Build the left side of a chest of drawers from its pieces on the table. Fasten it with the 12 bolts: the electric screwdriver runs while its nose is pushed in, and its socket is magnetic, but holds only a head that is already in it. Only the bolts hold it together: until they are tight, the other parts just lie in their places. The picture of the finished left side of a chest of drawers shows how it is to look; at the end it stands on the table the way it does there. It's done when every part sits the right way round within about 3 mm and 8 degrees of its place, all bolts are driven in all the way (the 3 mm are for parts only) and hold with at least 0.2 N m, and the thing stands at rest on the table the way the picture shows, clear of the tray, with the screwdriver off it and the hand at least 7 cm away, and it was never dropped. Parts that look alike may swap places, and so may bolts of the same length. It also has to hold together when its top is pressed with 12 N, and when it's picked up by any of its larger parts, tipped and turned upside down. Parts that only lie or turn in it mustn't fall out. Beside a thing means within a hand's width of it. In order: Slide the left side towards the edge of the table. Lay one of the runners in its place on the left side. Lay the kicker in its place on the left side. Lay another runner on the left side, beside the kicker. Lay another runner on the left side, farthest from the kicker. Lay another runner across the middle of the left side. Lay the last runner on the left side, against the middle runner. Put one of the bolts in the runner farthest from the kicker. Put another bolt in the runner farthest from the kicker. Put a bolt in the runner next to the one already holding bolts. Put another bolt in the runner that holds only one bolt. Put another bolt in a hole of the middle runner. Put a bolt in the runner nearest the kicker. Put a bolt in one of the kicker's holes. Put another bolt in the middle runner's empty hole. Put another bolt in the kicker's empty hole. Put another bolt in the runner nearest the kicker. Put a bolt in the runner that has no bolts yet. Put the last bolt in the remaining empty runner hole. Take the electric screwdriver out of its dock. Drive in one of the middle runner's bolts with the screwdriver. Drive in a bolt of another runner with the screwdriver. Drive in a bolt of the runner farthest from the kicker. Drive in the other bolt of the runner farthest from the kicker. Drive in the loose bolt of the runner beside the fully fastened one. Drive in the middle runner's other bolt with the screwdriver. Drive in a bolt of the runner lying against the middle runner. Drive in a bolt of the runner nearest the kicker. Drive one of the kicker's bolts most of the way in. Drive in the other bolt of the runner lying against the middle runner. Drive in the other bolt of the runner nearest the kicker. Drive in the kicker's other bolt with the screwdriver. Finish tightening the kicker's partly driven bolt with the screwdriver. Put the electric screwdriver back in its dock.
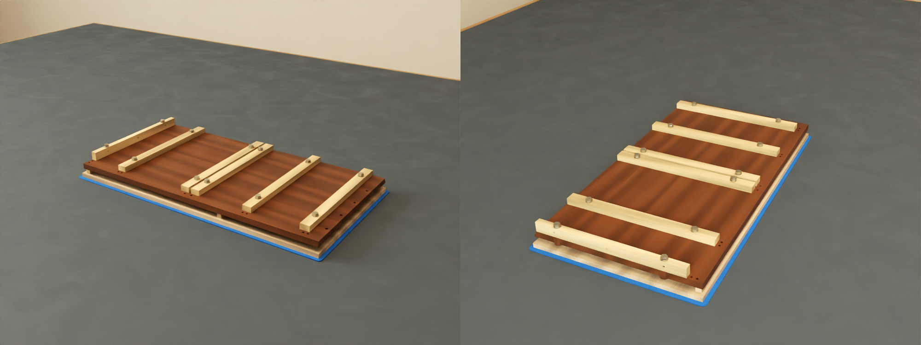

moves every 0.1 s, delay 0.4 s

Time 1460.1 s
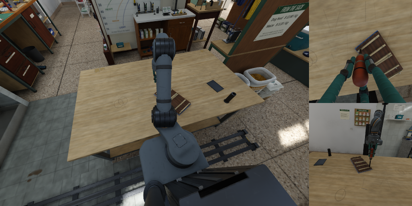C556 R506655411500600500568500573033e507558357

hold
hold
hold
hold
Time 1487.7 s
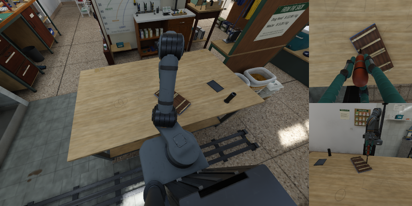C556 R517652399500600500555500583033e513550347

hold
hold
hold
hold
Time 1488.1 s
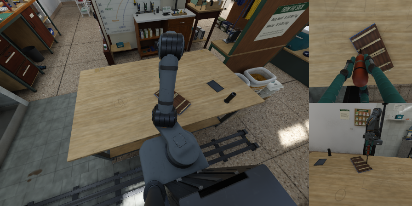C556 R517652399500600500555500583033e513550347

hold
hold
hold
hold
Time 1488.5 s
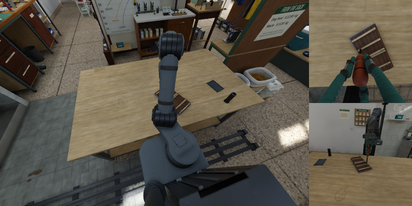C556 R517652399500600500555500583033e513550347

hold
hold
hold
hold
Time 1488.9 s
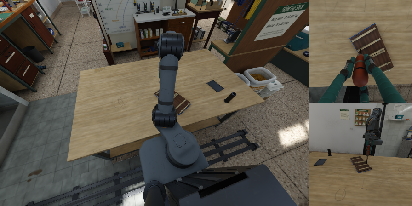C556 R517652399500600500555500583033e513550347

hold
hold
hold
hold
hold
